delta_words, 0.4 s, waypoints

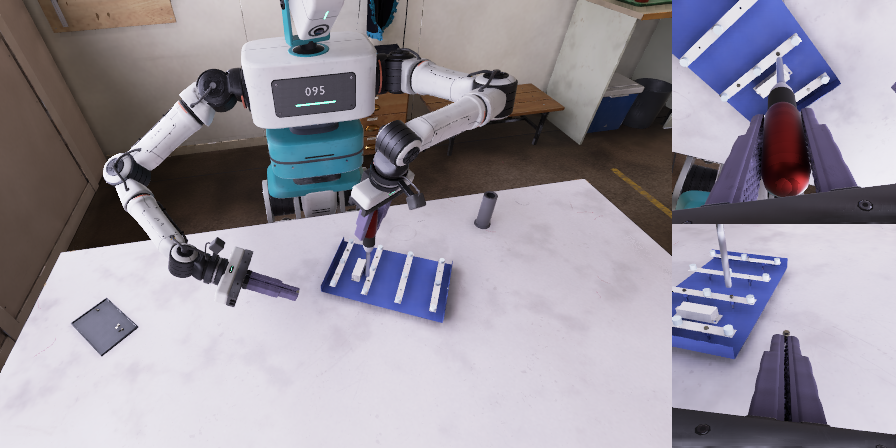R -128 719 543, 92 38 -10, -15 11 -98, 2. L 49 587 619, -17 96 20, -76 0 -65, 35. Base. Camera 801, -2 68 74, 100 4 0

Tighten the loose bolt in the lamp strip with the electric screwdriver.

R right 48 up 4 away 1 tipnear 7 ccw 3 tipright 6 close 2 L up 1 close 10
